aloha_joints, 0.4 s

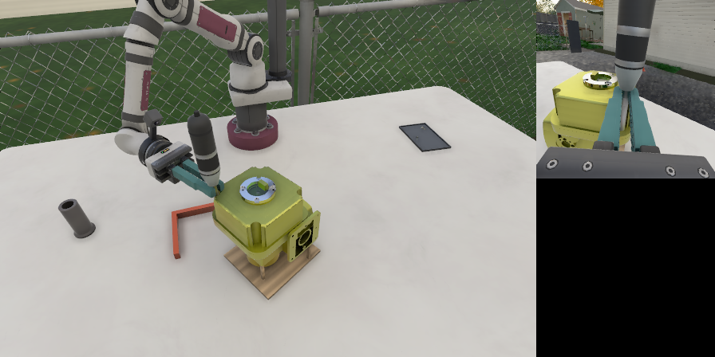R joints 47 51 103 59 103 -7, 462 -145 207, 78 62 -4, 63 -78 0, 10. Camera 866 -125 561, -74 15 -65, 22 97 -4
[0.825, 0.884, 1.803, 1.038, 1.806, -0.114, 0.12]

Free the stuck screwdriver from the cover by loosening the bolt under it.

[0.838, 0.881, 1.810, 0.991, 1.823, -0.127, 0.01]
